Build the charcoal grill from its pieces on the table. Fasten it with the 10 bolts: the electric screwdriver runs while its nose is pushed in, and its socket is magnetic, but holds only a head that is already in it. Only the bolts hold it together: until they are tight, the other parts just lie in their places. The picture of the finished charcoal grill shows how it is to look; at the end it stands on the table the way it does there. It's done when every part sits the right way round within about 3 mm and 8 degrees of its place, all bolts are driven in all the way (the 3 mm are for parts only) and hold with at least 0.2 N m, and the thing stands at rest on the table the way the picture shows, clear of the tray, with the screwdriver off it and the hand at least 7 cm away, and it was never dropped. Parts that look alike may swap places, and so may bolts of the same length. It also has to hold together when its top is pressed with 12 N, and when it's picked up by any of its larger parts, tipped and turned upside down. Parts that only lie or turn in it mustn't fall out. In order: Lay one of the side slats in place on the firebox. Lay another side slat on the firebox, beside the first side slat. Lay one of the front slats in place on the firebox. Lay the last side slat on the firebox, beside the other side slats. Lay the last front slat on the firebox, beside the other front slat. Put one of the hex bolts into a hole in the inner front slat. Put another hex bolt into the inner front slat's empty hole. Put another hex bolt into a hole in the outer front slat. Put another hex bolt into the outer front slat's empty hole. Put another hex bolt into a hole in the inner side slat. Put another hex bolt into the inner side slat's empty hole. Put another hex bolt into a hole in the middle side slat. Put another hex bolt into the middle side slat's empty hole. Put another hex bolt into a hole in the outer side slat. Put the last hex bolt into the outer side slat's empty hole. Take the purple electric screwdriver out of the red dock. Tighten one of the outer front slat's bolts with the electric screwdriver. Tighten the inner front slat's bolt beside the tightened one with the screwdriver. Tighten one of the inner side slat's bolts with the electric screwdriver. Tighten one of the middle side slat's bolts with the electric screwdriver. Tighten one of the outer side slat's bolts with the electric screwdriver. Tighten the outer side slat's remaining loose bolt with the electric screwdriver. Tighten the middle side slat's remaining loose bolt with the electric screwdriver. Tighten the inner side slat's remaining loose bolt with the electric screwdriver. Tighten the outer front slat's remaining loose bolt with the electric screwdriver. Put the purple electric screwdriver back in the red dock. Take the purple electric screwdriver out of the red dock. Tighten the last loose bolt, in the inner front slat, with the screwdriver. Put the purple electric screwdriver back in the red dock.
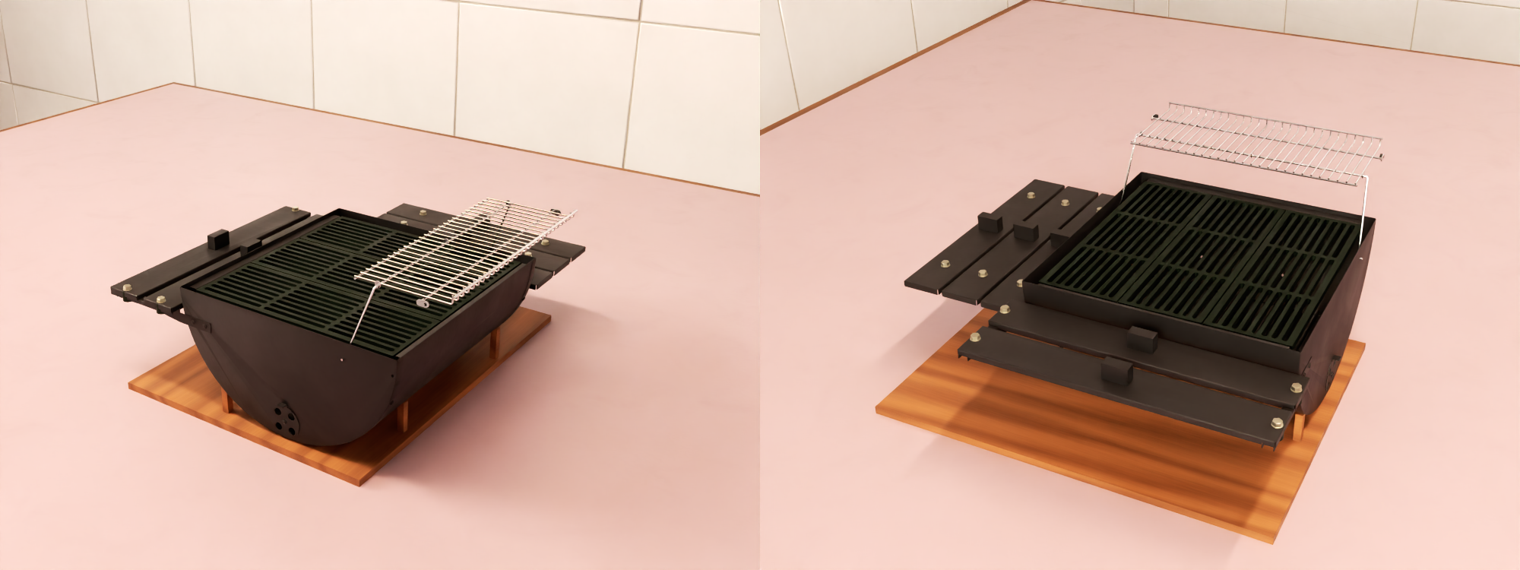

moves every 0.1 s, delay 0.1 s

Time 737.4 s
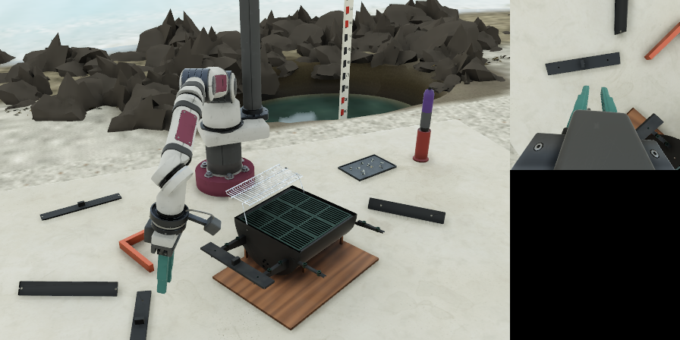C528 R450673458484599503512499599022

R475518488499487498500
R481519491498490499500
R487519493498493499500
R492517495499496500500
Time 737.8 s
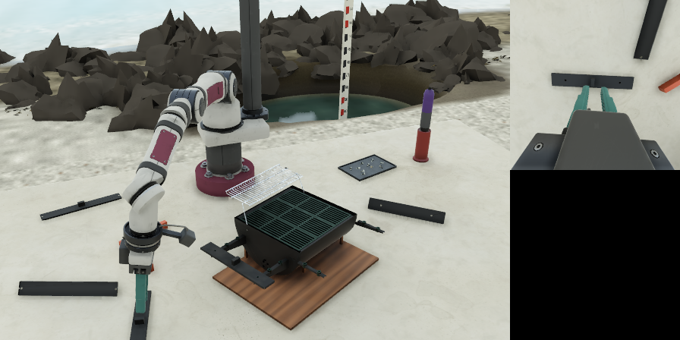C528 R440681454486599499494500600022

R496515497
R499509499
hold
hold
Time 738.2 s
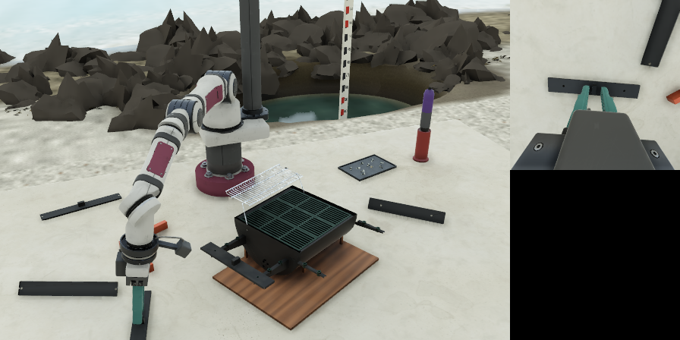C528 R439686453486599498492500600022

R500500499500499500500
hold
R500500500
hold
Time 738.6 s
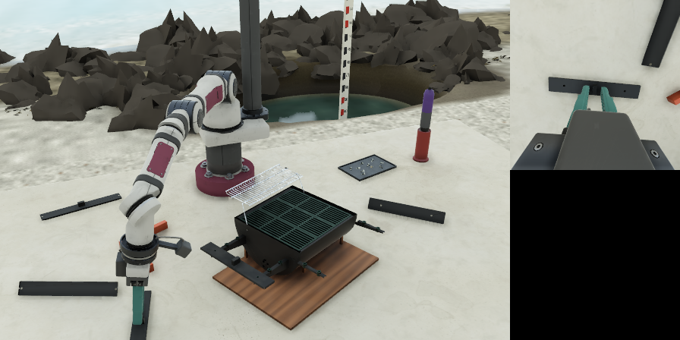C528 R439686453486599498491501600022

hold
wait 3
R500502500
R500504500
R500505500
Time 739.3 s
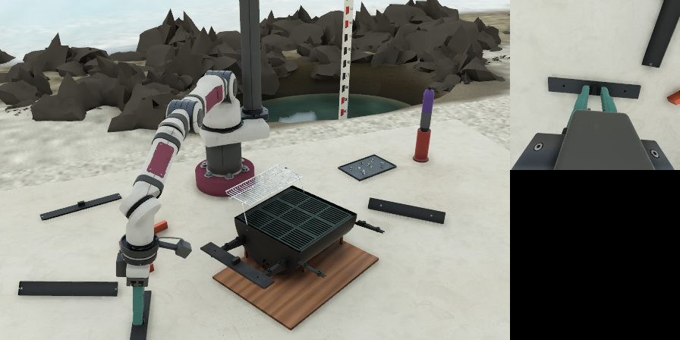C528 R439687453486599498491501600022

R500505500
R501505500
hold
hold
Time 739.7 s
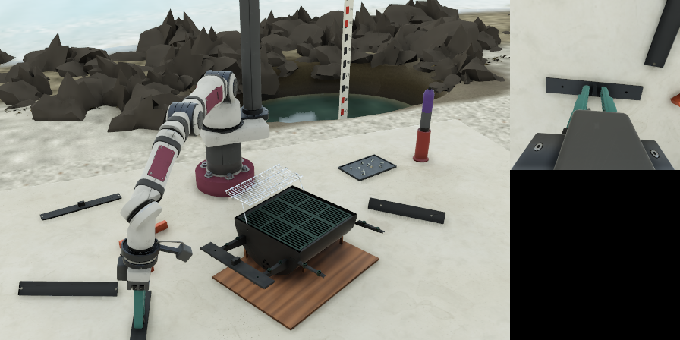C528 R439689453486599498491501600022

R500501500500501500478
hold
hold
hold
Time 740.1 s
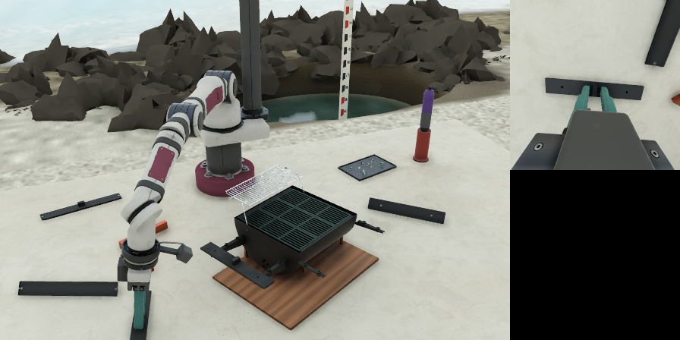C528 R439689453486599498492501600014

hold
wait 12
R500494501
R501484501500499500500
R505478502500498500500
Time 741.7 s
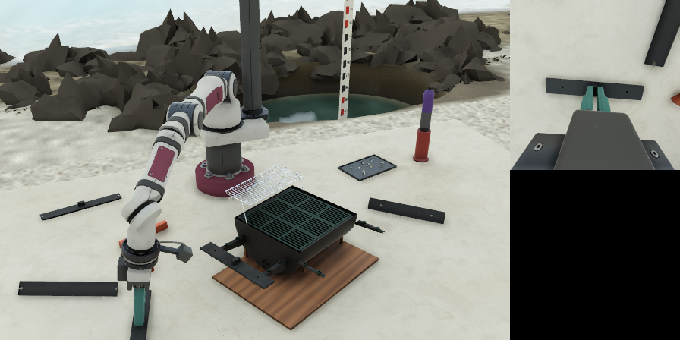C528 R439688453486599498492501600007

R510478505500496500500
R517477510501494500500
R524475514501491500500
R531473517501489499500
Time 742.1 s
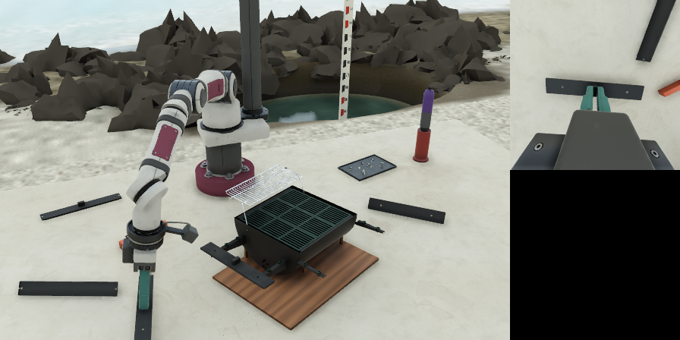C528 R444678455486599497485501599007

R535472519501487499500
R537473521501486500500
R539476521501486500500
R541478521501485499500
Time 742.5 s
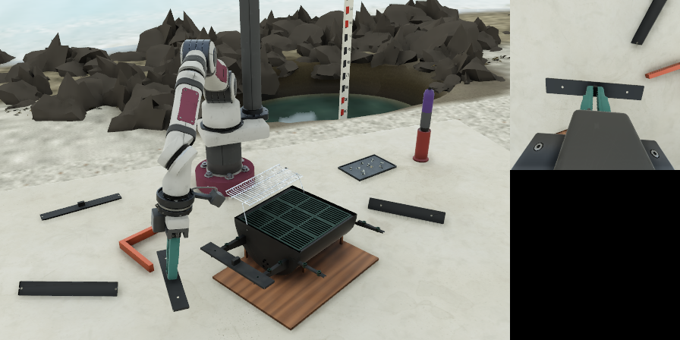C528 R458667463486599494467502594007

R542480521502484499500
R542484522502484500500
R542490522501485500500
R538498520501486499500
